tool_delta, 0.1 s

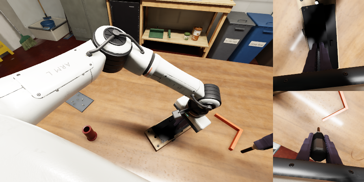R 412 403 118, 0 100 0, 99 0 14, 30. L 195 539 240, -5 99 10, -50 -11 86, 7. Base. Head 23 50. Camera 597, 0 77 64, 100 0 0

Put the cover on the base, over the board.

R500500499500500500490 L497497509494498500493 E500500
